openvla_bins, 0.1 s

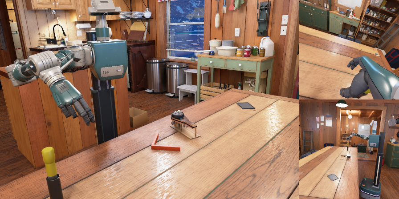R -216 57 812, 32 83 46, 56 22 -80, 70, tips 15 5 125, 24 89 126, 6 89 125, -10 41 66, -21 39 59. Base. Camera 558, -4 -95 -30

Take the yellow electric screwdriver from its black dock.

128 128 128 128 128 128 186 128 128 128 128 128 128 128 128 128 128 128 128 128 128 128 133 114 128
